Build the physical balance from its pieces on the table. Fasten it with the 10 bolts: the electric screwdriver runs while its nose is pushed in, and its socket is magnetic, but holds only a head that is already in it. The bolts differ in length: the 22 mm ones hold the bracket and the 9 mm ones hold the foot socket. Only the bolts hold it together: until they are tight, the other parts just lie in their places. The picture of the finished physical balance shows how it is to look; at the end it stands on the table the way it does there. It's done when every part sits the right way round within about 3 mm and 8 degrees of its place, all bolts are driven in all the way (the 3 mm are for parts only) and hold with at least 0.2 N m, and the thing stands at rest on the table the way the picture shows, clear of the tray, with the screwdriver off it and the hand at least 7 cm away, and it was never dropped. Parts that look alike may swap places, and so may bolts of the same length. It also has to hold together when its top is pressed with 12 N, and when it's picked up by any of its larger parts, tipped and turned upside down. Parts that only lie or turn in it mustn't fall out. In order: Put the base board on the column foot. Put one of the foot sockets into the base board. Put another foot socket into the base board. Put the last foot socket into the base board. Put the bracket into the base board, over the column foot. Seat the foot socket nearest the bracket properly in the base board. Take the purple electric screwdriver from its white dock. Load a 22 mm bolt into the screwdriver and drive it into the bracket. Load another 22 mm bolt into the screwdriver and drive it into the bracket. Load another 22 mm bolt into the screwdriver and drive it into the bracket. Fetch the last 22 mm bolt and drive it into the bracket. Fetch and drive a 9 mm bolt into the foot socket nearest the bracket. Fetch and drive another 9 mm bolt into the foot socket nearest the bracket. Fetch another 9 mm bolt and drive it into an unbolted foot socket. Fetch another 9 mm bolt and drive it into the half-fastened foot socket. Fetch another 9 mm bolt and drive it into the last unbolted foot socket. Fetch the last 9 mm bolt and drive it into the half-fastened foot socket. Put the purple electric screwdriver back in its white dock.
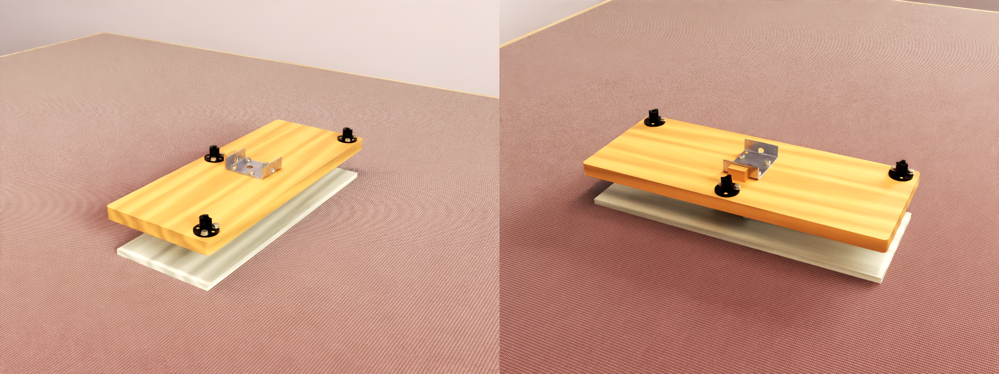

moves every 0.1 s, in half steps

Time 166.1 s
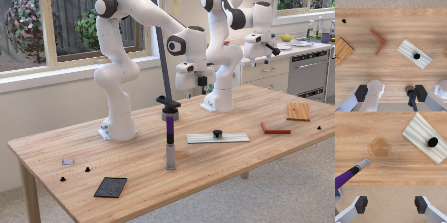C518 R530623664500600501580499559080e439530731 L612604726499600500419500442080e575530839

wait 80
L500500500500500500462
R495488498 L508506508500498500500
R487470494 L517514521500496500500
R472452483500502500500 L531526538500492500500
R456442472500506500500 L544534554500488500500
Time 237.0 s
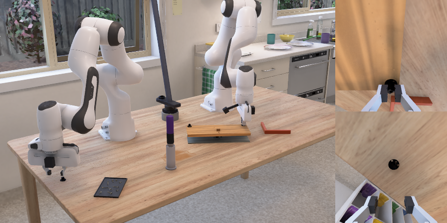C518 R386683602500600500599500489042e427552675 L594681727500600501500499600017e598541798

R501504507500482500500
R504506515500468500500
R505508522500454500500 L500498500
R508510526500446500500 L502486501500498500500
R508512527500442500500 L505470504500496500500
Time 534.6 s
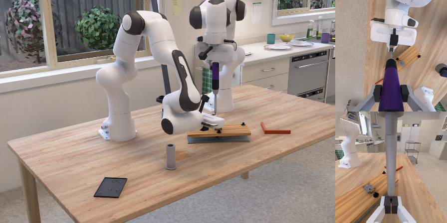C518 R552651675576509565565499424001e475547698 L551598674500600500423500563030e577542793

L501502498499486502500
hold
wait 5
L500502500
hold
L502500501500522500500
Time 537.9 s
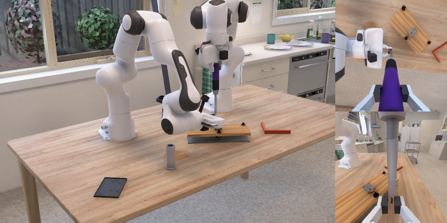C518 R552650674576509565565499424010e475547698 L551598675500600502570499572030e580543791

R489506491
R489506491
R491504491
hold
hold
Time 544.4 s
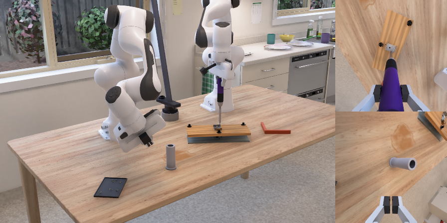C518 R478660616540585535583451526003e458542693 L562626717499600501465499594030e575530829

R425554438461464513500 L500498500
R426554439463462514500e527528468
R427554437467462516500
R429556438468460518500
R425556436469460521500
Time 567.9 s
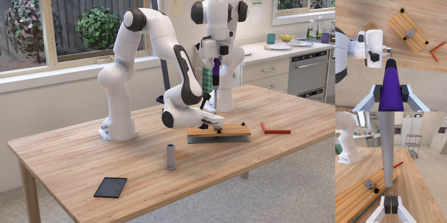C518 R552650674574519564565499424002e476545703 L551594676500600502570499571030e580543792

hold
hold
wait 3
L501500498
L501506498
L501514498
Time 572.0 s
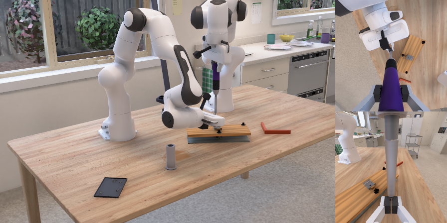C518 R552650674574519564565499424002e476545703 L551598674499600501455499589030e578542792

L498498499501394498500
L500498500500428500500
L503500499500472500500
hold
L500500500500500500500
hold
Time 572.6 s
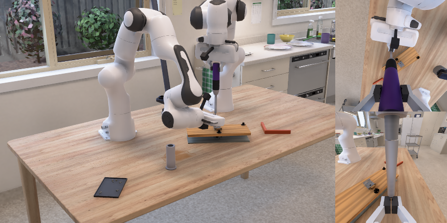C518 R552650674574519564565499424001e476545704 L551598674499600501422499563030e577542792

hold
L500498500
hold
R500500500500500500514
R500500500500500500509
L500498500500498500500
L500498500
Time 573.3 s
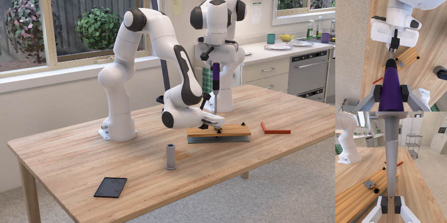C518 R552650674574519564565499424010e476545703 L551598674499600501422499562030e577542792

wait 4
R498500499
R493504495
R489506491
R488506488
R491504490
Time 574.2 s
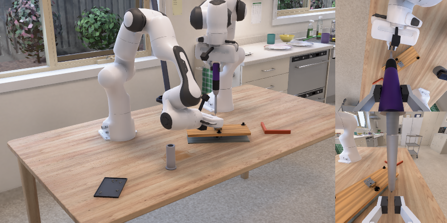C518 R550651673574519564565499424010e476546702 L551599674499600501422499562030e577542792

hold
R498500499
hold
hold
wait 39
R493500495498500499500
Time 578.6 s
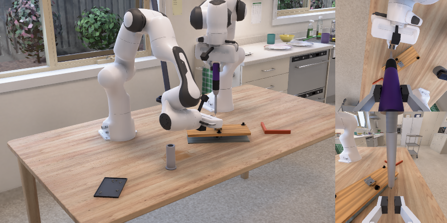C518 R549652672574519564565499424010e476546702 L551599674499600501422499562030e577542792

R479498484
R458494471490498502500
R441492456476496505500
R445492456474496504500
R468496473486498502500
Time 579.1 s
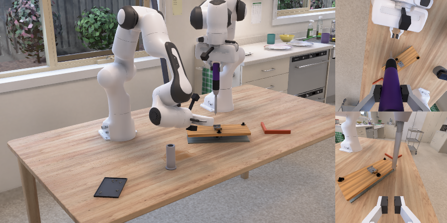C518 R538650663573529562567490426010e470543702 L551598674499600501422499562030e577542792

R492500494495498502500
hold
L500498500
hold
R499502502
R499504502502500501500
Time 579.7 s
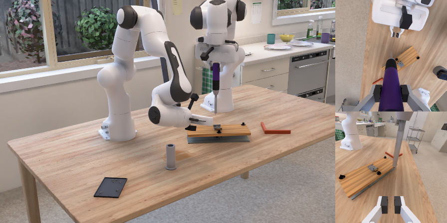C518 R537650663572530562567489427010e470542702 L551599674499600501422499562030e577542792

R497508501
R497512503501500503500e496502489
R494514504503500503500e488502482
R494516504505500504500e486502478
R494520504505500504500e485504476
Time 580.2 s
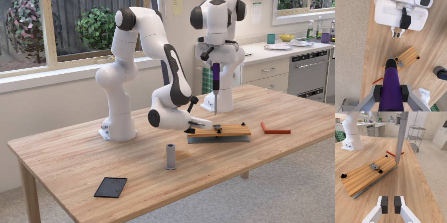C518 R536654664571530563568493427010e468543699 L551598674499600500422499562030e577542792

R495518507503500503500e483504475
R493516506503500503500e478502475
R495512507504500502500e474502475
R498508505e470502474
Re467500476
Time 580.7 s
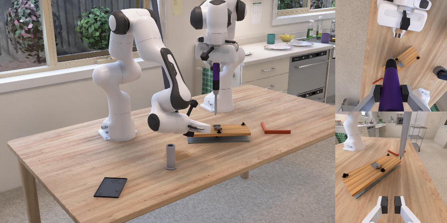C518 R535658666571530564568496427010e462544692 L551598674499600500422499562030e577542792

R500496500500500500500e465500480
R503492499e464500482
R503488497499500497500e463498484
R504484495497500497500e464498488
R503482493495500496500e466496492
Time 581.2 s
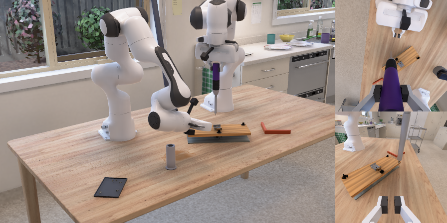C518 R536655665571529564568494427010e453544687 L551598674499600500422499562030e577542792

R503482493495500496500e469496495
R503482493495502498500e473496497
R503484493496502498500
R502486495496500498500e483498499
R502492496
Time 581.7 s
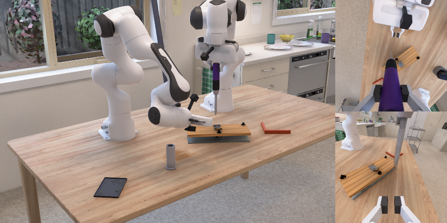C518 R537651663572530562567490427010e447543687 L551598674499600501422499562030e577542792

R499496497
R500498500 L500498500
hold
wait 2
R495500496496500498497 L501500503
R465498476484496502500 L502504510500504500500
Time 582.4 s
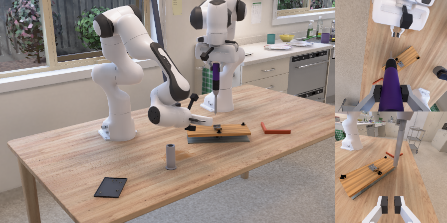C518 R537650663572530562568490427010e446543687 L551599674499600501422499562030e577542792

R431494454469494506505 L505510522500510500500
R413492440461490509500 L507528538500518500500
R410494441461488509500 L511546553500526500500
R409496440463486510500 L512558562500532500500
R408498442463486510500 L515560566500532500500
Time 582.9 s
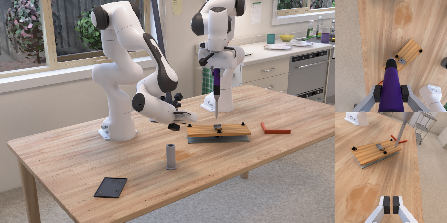C518 R516649649564553555575472440004e443537697 L553608685499600500436499576030e578537802

R408502442464484512500 L516558568500532500500
R410506442464482512500 L514556567500534500500
R411516443464482512500 L510550561500530500500
R411526443466482513500 L509546550503524499500
R415534445468480514500 L506534531503518499500
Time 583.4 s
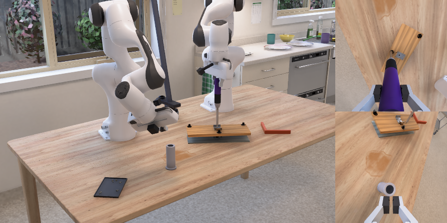C518 R492652635550575543586464463005e440535700 L557623702499600500460499591030e578533814

R417538446467478516500 L502526514500512500500
R419544446467478516500 L500522504
R420548449469478517500e480510476 L500518500
R421554452470478517500 L500510500503500499500
R422556450470476517500
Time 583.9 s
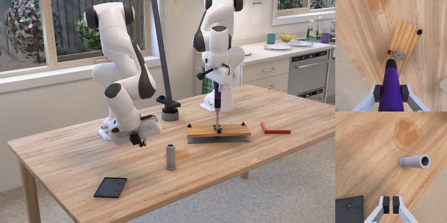C518 R471663621532591528595470491005e436538694 L557629703499600501465499593030e578533813

R422558448470476517500
R422558448471476520500
R424558449473476521500
R425558451473476521500
R432556457476478520500
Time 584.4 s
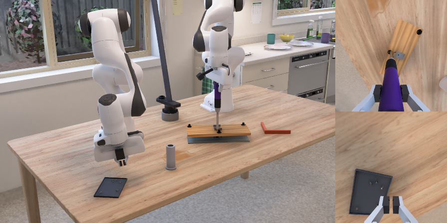C518 R450678608511599510597487519005e432544683 L557629703499600501465499594030e578533813

R444550464481480518500
R464542477487486514500
R483534488492492508500
R495526496
R498522499497500501500
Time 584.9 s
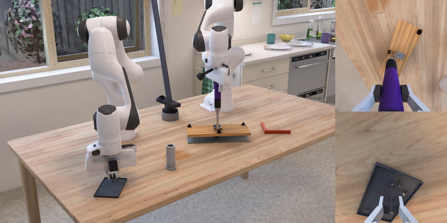C518 R442689603501600501595499531005e432551675 L557629703499600501465499594030e578533813

R501512498
hold
hold
hold
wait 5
R500502500 L500500500
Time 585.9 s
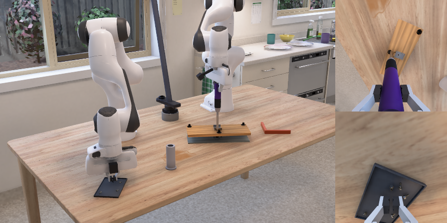C518 R442690603501600500595499530005e432552674 L557629703499600501465499593030e578533813

R501506498 L500506500
R503510499 L498510499
R503510499 L498510499
R501508498 L500506500
R500506500 L502506501
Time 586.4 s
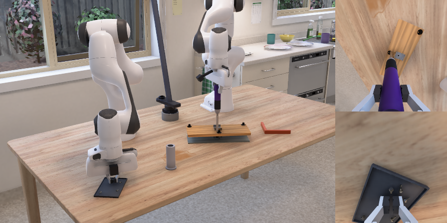C518 R442692602501600500595499530005e433553673 L557631703499600501465499594030e578533812

R500506500 L502508501
R500506500 L500508500
hold
R499502502
R498500504
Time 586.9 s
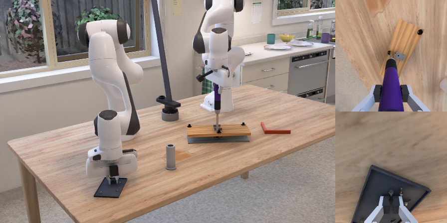C518 R442694602501600500595499530005e433554672 L557631703499600501465498594030e578533812

hold
hold
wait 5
L503506503
L504502506
L506500507
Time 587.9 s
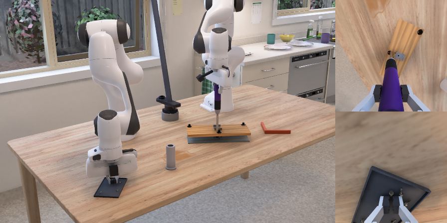C518 R442693603501600500595499530005e433554672 L557631704499600501465499594030e578533813

hold
L500502500
L493498497
hold
L502496496
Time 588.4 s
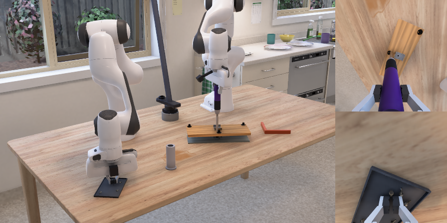C518 R442693603501600500595499530005e433554672 L557631704500600501465499594030e578533812

L507498499
L505498502
L498498504
L498498499
L499500497
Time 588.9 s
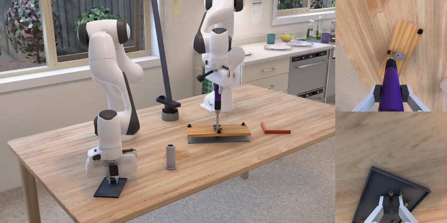C518 R442693603501600500595499530005e432553672 L557631704499600501465499594030e578533813

hold
L500502500
hold
hold
hold
L500500500
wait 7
R501500498
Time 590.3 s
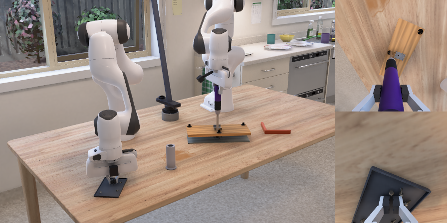C518 R442693603501600500595499530005e433554672 L557632704499600501465499594030e578533812

hold
hold
R498500504
hold
hold
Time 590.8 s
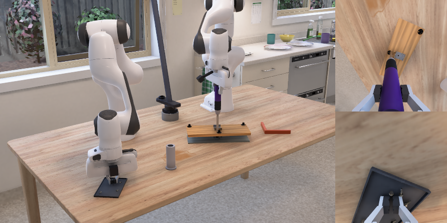C518 R442693603501600500595499530005e432553672 L557632704499600501465499594030e578533812

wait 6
R500500500500500500495
hold
hold
hold
hold
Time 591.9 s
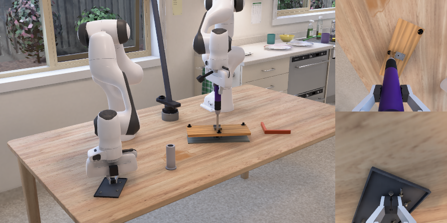C518 R442693603501600500595499530002e432553672 L557632704499600501465499594030e578533812

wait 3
R499500502500498500500
R496500509500492500500
R494498515500488500500
R493498516500486500500
R493498516500486500500
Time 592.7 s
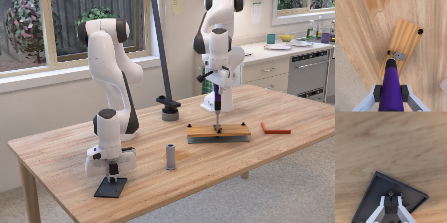C518 R441693605500600500593500538002e432552673 L557632704499600501465499594030e578533812

R493498516500486500500
R495496515500486500500
R494496513500486500500
R495498511502490501500
R496500509
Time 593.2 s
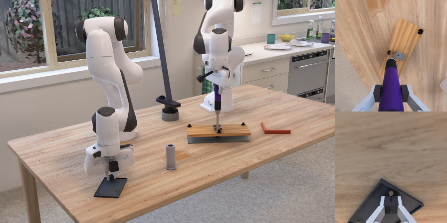C518 R439692609500600500587500549002e430551675 L557632704499600501465499594030e578533812

R500502504500498500500
hold
R502502496
R502500495
R502500495
